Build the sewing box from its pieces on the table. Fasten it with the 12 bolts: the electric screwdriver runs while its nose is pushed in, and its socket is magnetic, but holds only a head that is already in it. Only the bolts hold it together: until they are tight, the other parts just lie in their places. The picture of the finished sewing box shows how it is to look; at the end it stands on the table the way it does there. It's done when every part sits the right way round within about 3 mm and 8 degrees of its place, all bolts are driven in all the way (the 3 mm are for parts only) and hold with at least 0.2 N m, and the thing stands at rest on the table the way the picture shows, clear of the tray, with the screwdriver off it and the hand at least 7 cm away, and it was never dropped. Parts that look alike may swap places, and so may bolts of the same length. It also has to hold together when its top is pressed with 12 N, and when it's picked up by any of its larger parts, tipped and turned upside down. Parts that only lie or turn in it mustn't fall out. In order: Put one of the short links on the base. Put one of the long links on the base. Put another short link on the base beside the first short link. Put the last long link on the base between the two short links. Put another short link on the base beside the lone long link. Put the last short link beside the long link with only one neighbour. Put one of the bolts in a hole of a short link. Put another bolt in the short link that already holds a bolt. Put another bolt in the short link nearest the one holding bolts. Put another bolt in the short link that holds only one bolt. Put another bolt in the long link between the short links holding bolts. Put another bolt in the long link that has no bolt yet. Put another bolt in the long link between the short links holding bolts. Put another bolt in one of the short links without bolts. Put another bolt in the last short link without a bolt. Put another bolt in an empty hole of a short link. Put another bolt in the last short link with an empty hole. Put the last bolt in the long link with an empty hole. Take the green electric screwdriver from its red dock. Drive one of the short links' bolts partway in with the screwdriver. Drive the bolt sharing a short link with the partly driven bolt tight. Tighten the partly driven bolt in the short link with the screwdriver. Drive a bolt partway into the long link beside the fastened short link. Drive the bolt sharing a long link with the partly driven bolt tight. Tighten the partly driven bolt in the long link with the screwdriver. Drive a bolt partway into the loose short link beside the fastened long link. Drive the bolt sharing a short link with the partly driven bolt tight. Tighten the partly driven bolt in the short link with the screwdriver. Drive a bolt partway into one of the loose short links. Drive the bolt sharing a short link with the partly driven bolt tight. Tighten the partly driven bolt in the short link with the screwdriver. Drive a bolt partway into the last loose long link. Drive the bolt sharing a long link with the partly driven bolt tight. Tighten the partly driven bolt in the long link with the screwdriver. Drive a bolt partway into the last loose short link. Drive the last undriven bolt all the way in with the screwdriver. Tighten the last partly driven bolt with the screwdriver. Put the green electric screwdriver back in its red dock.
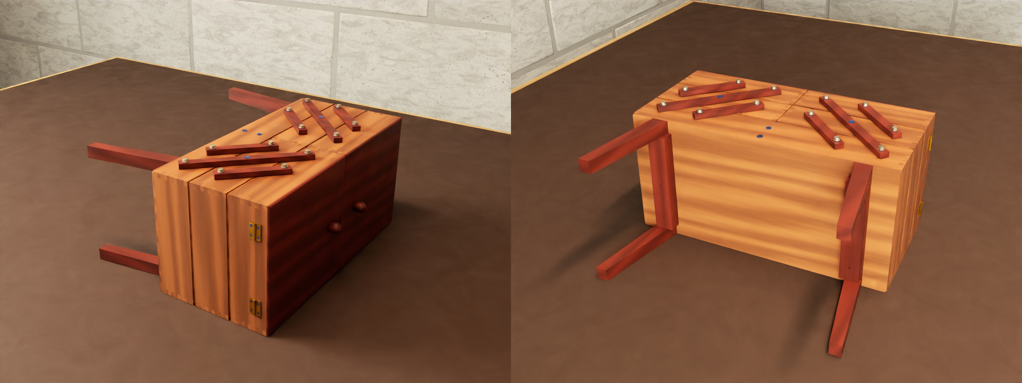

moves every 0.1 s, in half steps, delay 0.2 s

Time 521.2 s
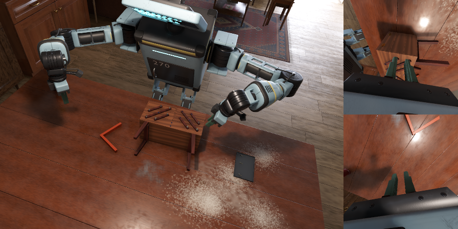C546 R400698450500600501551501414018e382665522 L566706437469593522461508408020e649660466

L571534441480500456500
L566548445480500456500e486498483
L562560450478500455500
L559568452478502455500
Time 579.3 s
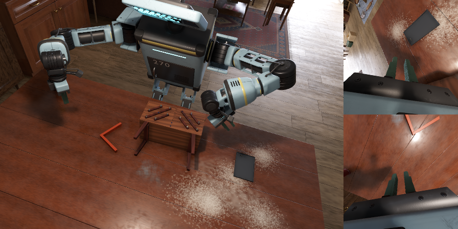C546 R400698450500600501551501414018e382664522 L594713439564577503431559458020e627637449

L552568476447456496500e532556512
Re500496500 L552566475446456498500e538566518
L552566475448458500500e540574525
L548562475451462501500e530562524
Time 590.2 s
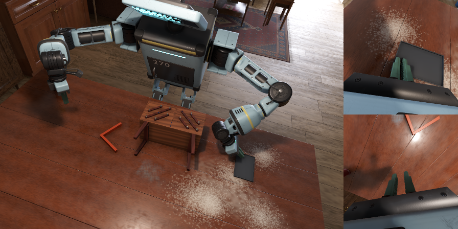C546 R400698450500600501551501414018e382664522 L617751427569571488484500401006e639669455

L482452509517512499500
L470438514528522498500
L459428518538530499500
L449422522546538500500
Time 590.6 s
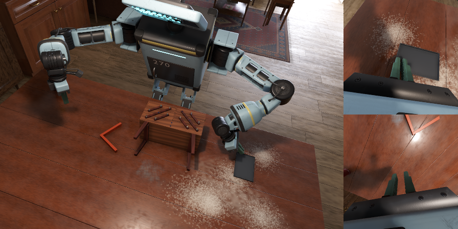C546 R400698450500600501551501414018e382664522 L614743429568572490477509403006e640667456

L444420524552542500500e476462478
L442420524554544500500e467446473
Re500502500 L442422524552544502500e463436471
L443426526551544504500e460428475
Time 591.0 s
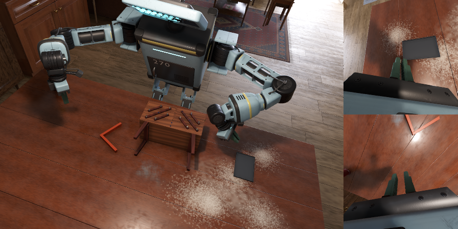C546 R400698450500600500551500414018e382664522 L603726433566575497450540423006e638660454

Re499508497 L442430530553544506500e456432480
L435436528550544508500e450432480
L431456533552544508500e440450477
L421462531549544511500
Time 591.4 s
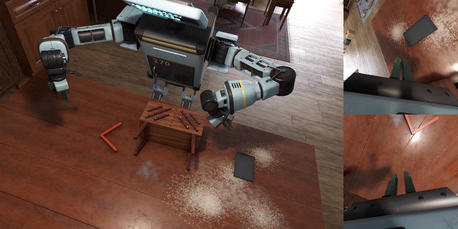C546 R400698450500600501551501414018e383662523 L590710439563577504429560464006e629645448

L413482535549546511500e421462471
L410498539550546514500e413474470
L406500539548546515500
L405502541547546517500
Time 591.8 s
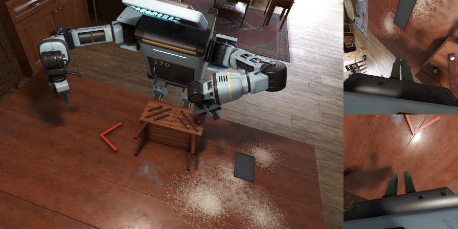C546 R400698450500600501551501414018e382664522 L573704447561578512421559514006e614636443

L405504541547546517500e412500478
L405502541546546519500
L409504541544544520500e423516486
L422512534540540519500
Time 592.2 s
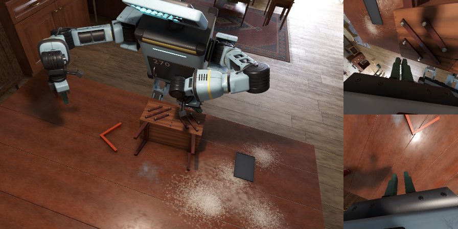C546 R400698450500600500551501414018e383663522 L552704455557580519428537559006e595635437

L438518524531532516500
L457524516522522511500
L474524509513514506500
L489520503505506504500
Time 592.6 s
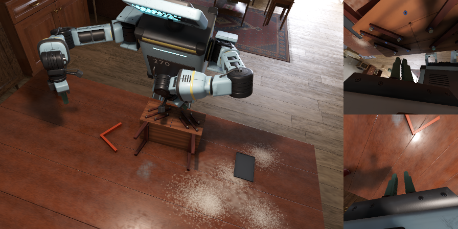C546 R400698450500600501551501414018e383663522 L536706462554580526445510583006e581640434

L497514501
hold
hold
L501500498
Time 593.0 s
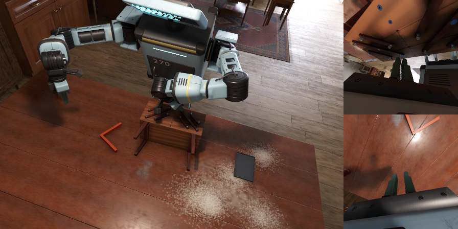C546 R400698450500600501551501414018e383663522 L534710463553580527449505586006e577644433

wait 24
L500502500
L499506502
L499508502
L501510503
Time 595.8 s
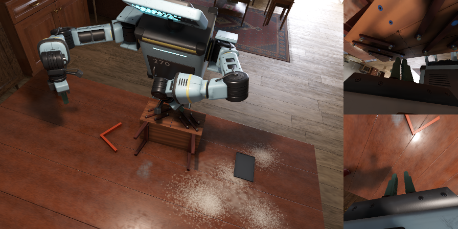C546 R400698450500600501551501414018e383663522 L534710463553581527449505586006e578644433

L500510500
L500508500
L500506500
hold
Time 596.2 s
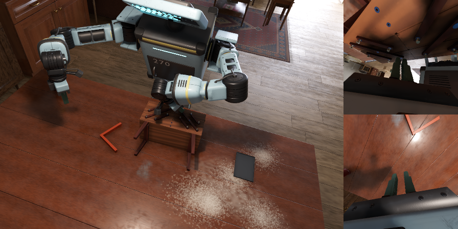C546 R400698450500600501551501414018e383663522 L534712463553580527449505586006e577645433

hold
L501502498
hold
L498500499
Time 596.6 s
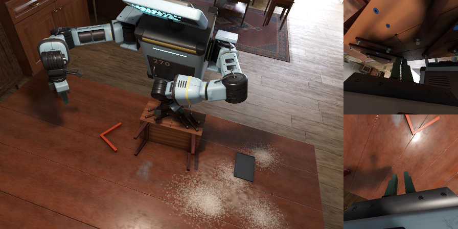C546 R400698450500600501551501414018e383663522 L534713463553580527449505586006e577646433

L498500499
hold
L501502503
hold
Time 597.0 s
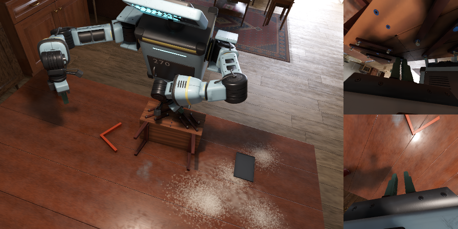C546 R400698450500600501551501414018e383663522 L534713463553580527449505586006e577646433

L500502500
hold
hold
hold
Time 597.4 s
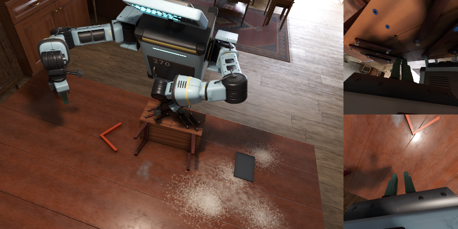C546 R400698450500600501551501414018e383663522 L534714463553580527449505586006e577646433

hold
hold
hold
hold
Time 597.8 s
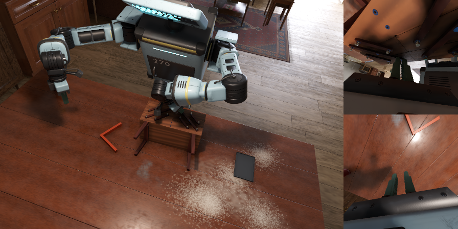C546 R400698450500600501551501414018e383663522 L534714463553580527449505586006e577646433

hold
L501502498
L501504498
L501504498
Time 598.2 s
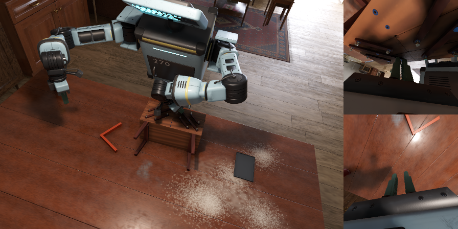C546 R400698450500600501551501414018e383663522 L534714463553581527449505586006e577646433

L498502499500500500514
L498502499500500500506
hold
hold
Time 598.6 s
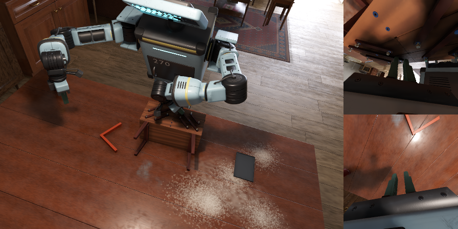C546 R400698450500600501551501414018e383663522 L534714463553580527449505586020e577647433

hold
hold
hold
hold
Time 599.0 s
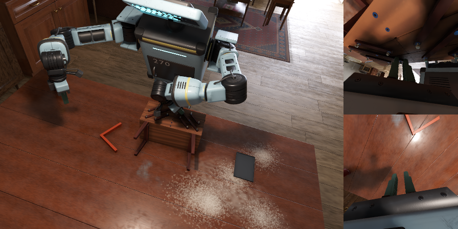C546 R400698450500600501551501414018e383663522 L534715463553580527449505586012e577647433

hold
hold
hold
hold
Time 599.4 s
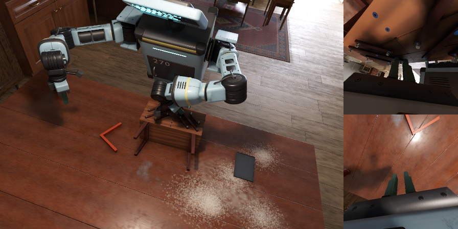C546 R400698450500600501551501414018e383663522 L534715463553580527449505586012e577647433

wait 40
L502496501
L502490501
L500478500
L499460502
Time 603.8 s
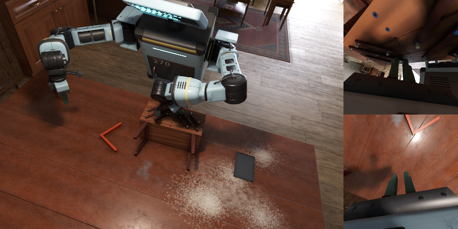C546 R400698450500600501551501414018e383663522 L534714463553580527449505586012e577647433

L501444503e506464508
Re499506497 L501438503
L500444500e505462510
Re497516495 L502464501e501466511
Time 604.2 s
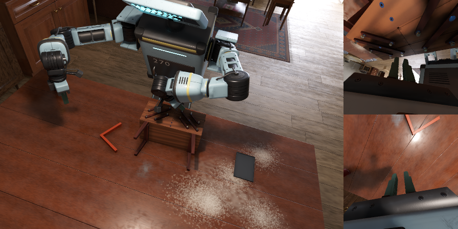C546 R400698450500600501551501414018e383662523 L534706463553580527449505586012e578642434

L498468499
L500488500
hold
hold
